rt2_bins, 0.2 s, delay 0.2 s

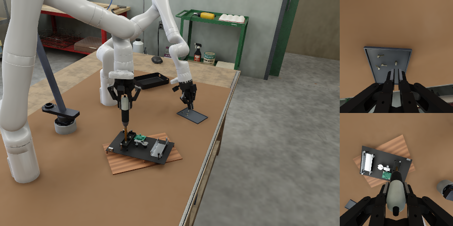R 348 -41 246, 2 -2 -100, -95 -31 -1, 30. L 519 413 47, 33 -11 -94, 32 95 0, 8. Camera 830 -972 829, -25 82 -51, 94 33 6

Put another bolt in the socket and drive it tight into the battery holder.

0 128 128 128 128 128 128 193 128 128 128 128 128 128 229
